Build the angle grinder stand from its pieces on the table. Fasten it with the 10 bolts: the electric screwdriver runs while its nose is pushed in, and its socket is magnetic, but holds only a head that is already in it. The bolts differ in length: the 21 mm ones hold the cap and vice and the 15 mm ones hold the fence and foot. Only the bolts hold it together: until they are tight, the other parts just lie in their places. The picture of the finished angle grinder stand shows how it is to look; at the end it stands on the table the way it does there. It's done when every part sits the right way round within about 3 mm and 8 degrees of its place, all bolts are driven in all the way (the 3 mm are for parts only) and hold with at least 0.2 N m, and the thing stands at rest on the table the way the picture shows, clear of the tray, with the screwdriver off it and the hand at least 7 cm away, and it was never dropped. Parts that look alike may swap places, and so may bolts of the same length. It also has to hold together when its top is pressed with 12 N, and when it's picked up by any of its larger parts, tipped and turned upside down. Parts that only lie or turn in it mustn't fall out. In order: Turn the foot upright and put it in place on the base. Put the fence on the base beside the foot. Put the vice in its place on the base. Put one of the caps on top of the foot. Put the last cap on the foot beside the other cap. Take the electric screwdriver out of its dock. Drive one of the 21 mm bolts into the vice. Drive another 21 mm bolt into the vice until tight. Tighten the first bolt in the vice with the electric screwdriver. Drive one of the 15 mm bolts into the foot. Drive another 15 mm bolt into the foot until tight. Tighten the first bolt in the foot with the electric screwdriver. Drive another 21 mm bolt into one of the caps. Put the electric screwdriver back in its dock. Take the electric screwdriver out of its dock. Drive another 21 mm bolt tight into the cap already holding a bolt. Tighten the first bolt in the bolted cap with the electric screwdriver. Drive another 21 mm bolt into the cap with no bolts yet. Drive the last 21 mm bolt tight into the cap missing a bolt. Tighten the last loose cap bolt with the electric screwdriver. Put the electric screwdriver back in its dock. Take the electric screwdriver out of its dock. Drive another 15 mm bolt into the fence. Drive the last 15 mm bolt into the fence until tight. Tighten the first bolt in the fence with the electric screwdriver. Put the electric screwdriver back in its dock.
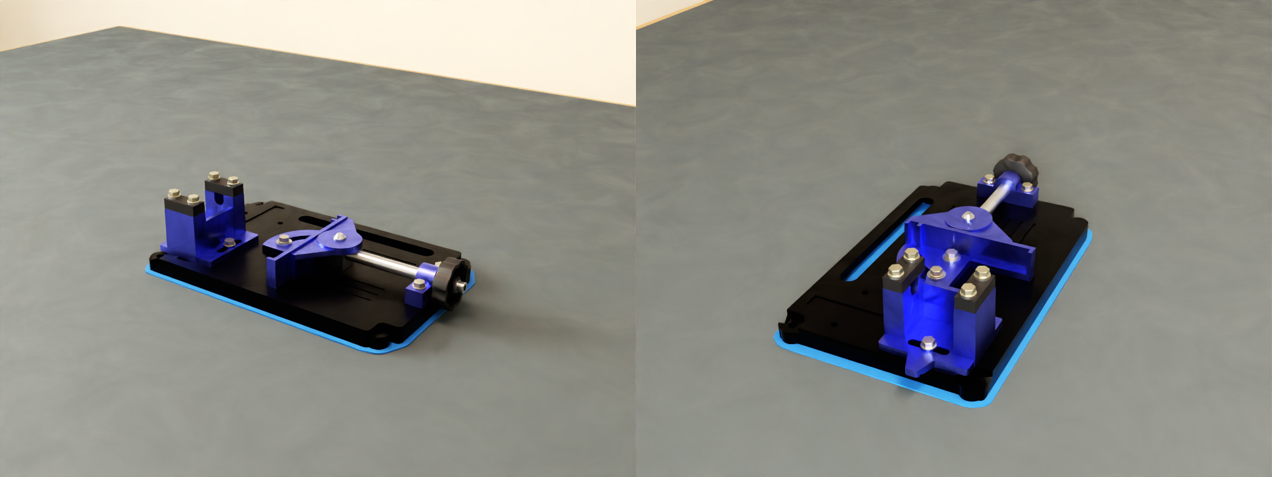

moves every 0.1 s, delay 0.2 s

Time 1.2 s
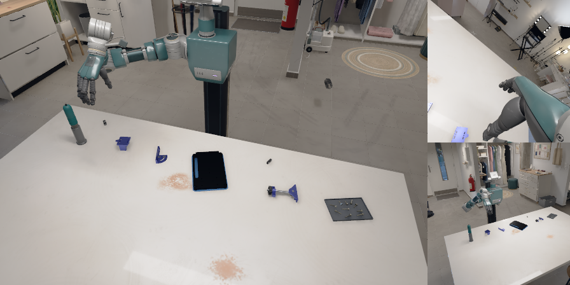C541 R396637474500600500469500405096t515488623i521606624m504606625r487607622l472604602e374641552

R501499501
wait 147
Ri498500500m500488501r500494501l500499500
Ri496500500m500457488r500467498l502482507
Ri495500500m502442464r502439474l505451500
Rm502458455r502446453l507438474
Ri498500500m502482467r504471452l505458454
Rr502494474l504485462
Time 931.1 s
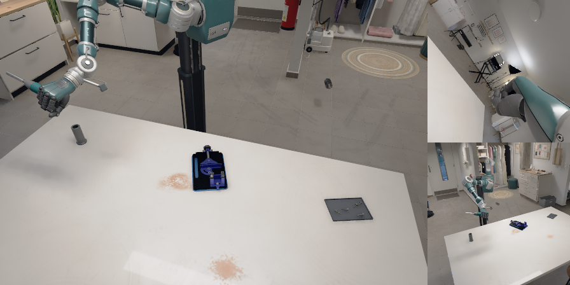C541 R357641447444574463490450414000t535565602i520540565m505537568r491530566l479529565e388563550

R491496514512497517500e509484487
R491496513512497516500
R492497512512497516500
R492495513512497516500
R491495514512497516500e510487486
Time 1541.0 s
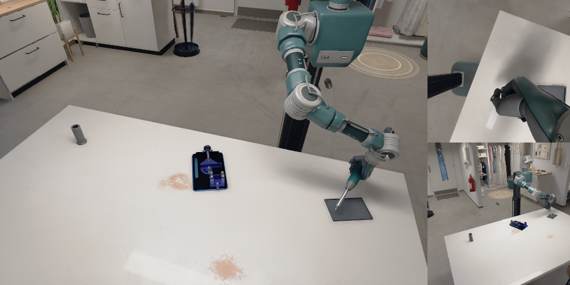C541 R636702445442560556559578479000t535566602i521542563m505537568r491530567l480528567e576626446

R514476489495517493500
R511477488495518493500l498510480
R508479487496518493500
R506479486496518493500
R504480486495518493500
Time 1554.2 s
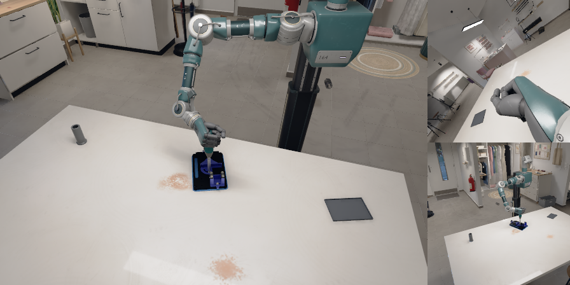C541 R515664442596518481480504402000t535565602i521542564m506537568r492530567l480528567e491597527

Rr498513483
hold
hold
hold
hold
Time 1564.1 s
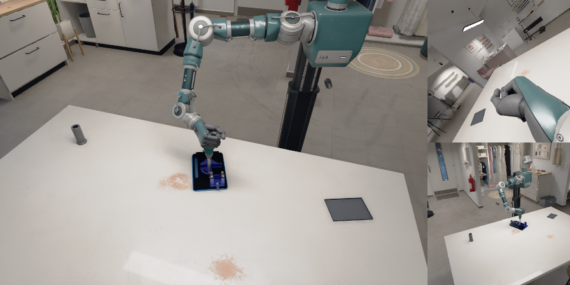C541 R515666443597517481481503402000t534565602i521542564m505537567r491530567l480528567e491598525

R504500498
R505500500
R504500503t499501499l498511481
R501499505
R499499504
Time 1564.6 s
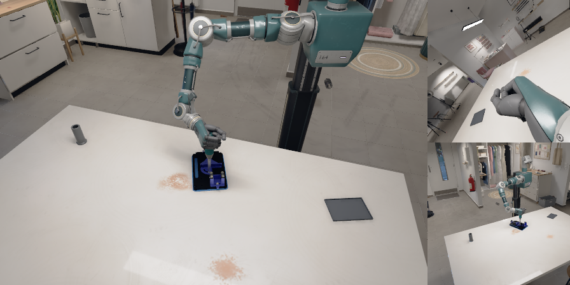C541 R515666442597518481480504402000t534565602i521542564m505537568r491530567l480528567e491598525

R499499502
R500499499m500506489
R501499498t500500499
hold
hold
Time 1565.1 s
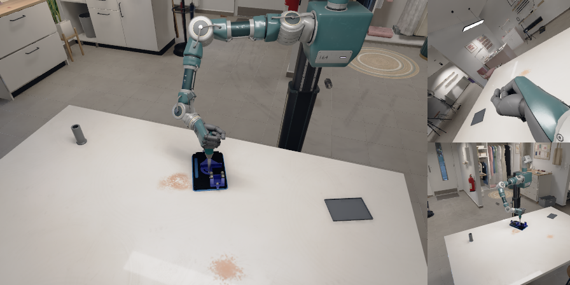C541 R515666443597517481481503402000t534565602i521542564m506537568r491530567l480528567e491598525

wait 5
R501500501
R501501501t500500501
R501502501500500500500
hold
R501502501
R501502501499500499500t500501499
R501502501m499505488r497513483
R501502501
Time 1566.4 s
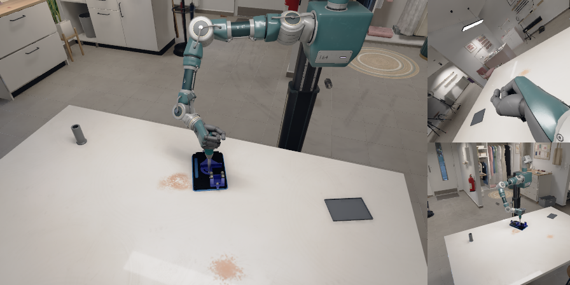C541 R515667442597517481480504402000t534565602i521542564m506537568r491530567l480528567e491598525

R502503500
hold
Rr498513483
Rt500501499
R501502501
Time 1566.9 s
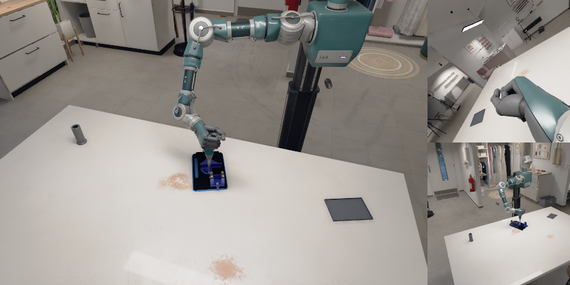C541 R515667442597517481480504402000t535565602i521542564m505537568r491530567l480528567e491599524

hold
hold
R502502501
R502503501l498510481
Rt499501500
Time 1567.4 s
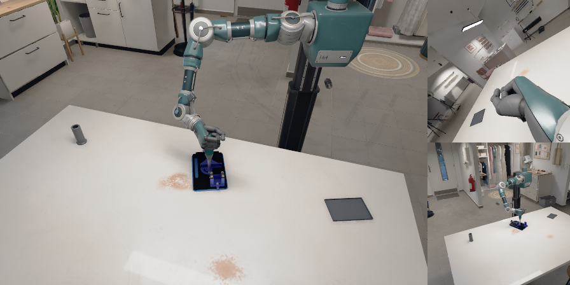C541 R514667442597517481480504402000t535565602i521542564m505537568r491530567l480528567e491599524

hold
hold
hold
hold
hold
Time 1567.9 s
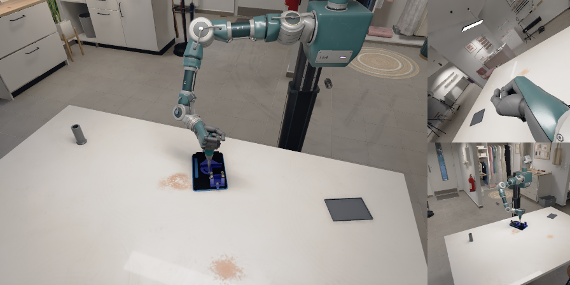C541 R515668442597517481480504402000t534565602i521542564m505537568r491530567l480528567e491599524

hold
hold
Rt500501499
R502502500499500498500i500501500
Rr499513483
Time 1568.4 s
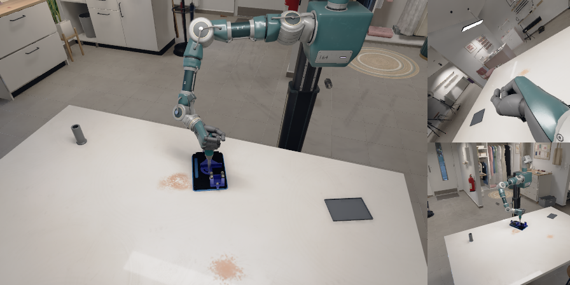C541 R515668442597517481480504402000t534565602i521542564m505537568r491530567l480528567e491599524

R502502501
R502502501
Ri500499500
R502503501
Rr498513483l499511480
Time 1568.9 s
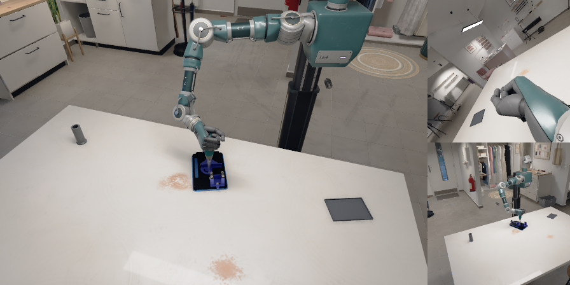C541 R514668442597517480480504402000t534566602i521543563m505537568r491530567l480528567e491599524

hold
Rl499511481
R502502501
hold
Rr498513484
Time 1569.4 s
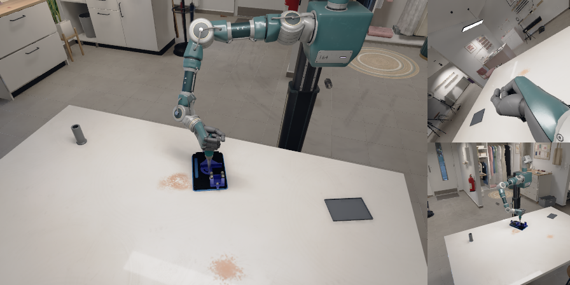C541 R514668442597517481480504402000t534566602i521542564m505537568r491530567l480528566e491599523

R502503501
Rl498511481
hold
hold
hold
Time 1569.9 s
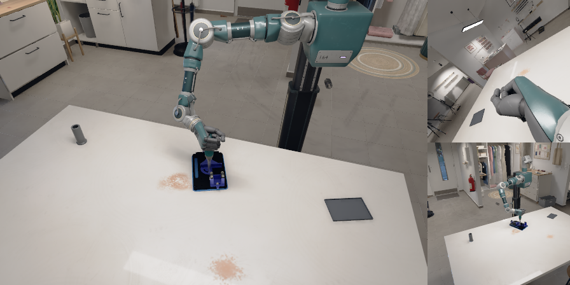C541 R515669442597517481480504402000t534566602i521542564m505537568r491530567l480528566e491599523

hold
hold
hold
Rm500506489
Rt499500500
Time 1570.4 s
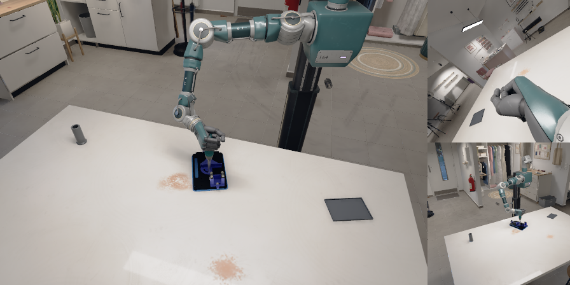C541 R515669442597517481480504402000t534566602i521542564m505537568r491530567l480528566e491599523

hold
hold
hold
hold
Rm499506489l498511482
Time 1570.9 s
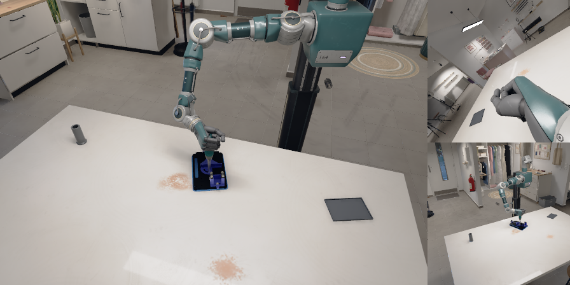C541 R515669442597517481480503402000t534565602i521542564m506537568r491530567l480528566e491599523

R502501500t500501500r497513484
R502496500500500500500
R502491500500500502500
R502488500t500501499r498513484
R501486500
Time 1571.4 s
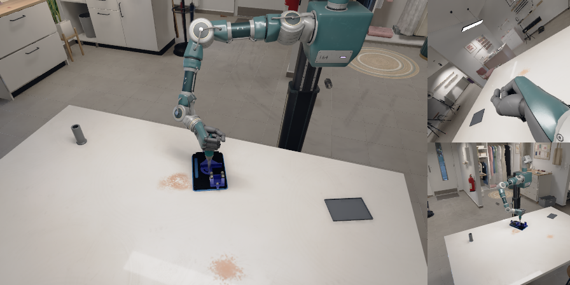C541 R515668442596518481479504402000t534565602i521542564m505537568r491530567l480528567e491598525

R501488502500499500500
R501490504
R500492506l499511481
R500495510m500505488
R500499512
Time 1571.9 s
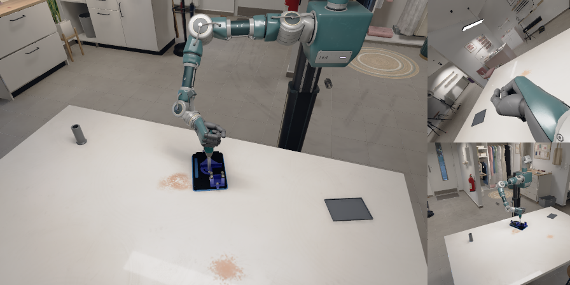C541 R515663443597518481480504402000t534565602i521542564m505537568r491530567l480528567e491596528

R500502512
R501502508
R501501505
R501501502r499513484
R501501502
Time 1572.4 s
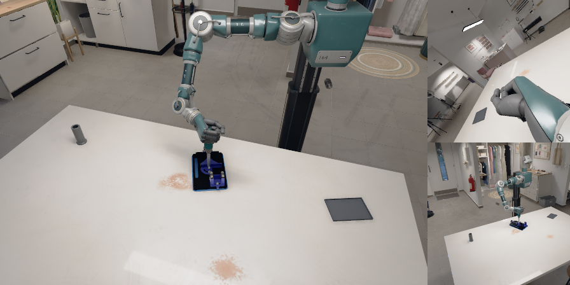C541 R514663447597517481480504402000t534565602i521542564m505537568r491530567l480528567e491595530

hold
hold
R501499501
Rl498510481
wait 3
Rt500500499
Rr498513483
R502500501
R502501501
R501502501
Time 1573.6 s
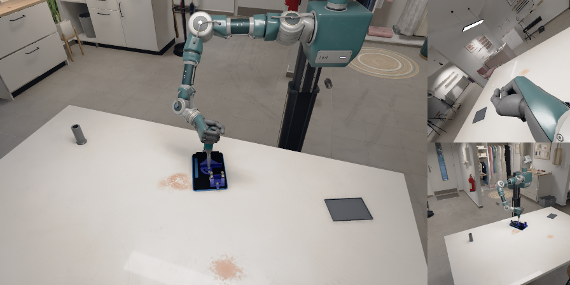C541 R514664447597517481480504402000t535565601i521542563m505537568r491530567l480528567e491595530

R501502502
R501502502t499501500
R501502502
R501501502
R501501502m500505487
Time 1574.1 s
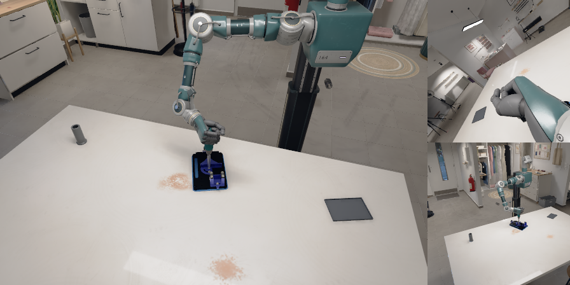C541 R514666448597517481480504402000t534565601i521542563m505537568r491530567l480528567e491596529

R501501501
R501502501
hold
R501498501l499511480
hold
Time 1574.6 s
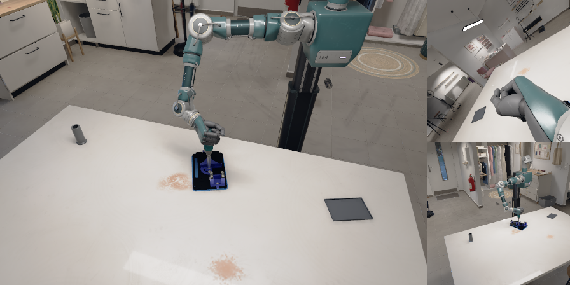C541 R514667448597518481480504402000t534565602i521542563m505537568r491530567l480528567e491596528

Rt500501500
hold
hold
hold
Rt500501499
R501499501r497513483
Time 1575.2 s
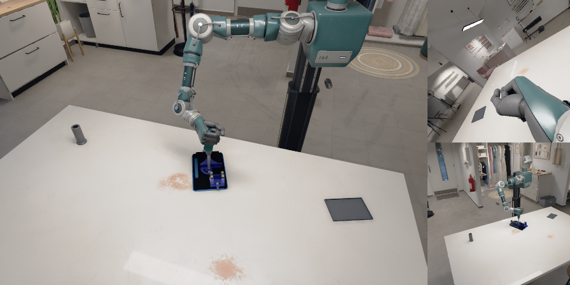C541 R514666448597517481480504402000t534565602i521542563m505537568r491530567l480528567e491596528

hold
R501501501l498511481
R501503501500500500500
R501505501
R501505501500500499500r498513483
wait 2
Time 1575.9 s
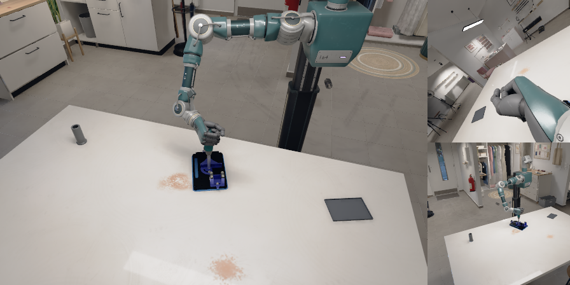C541 R514667448597518481480504402000t535565602i521542563m505537568r491530567l480528567e491597527

R502502501499500498500
hold
R502503501499500498500
Rr498513483
hold
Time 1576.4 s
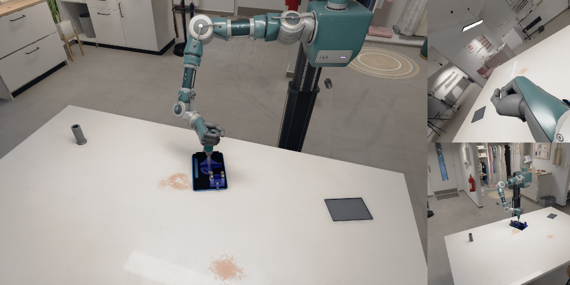C541 R514668448597517481480504402000t535565602i521542563m505537568r491530567l480528567e491597527

R502502501
hold
hold
R502502500
Rt499501499
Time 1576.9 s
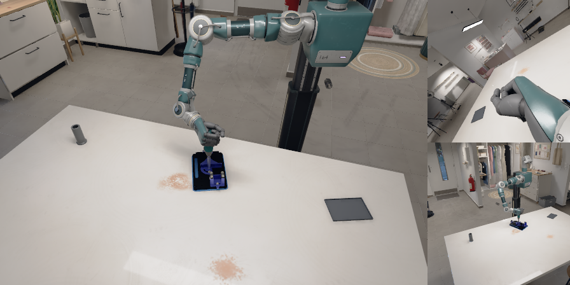C541 R514668448597517481480504402000t535565602i521542563m505537568r491530567l480528567e491597527

R502502501
R502502501r499513484l498511481
hold
R502503500
hold
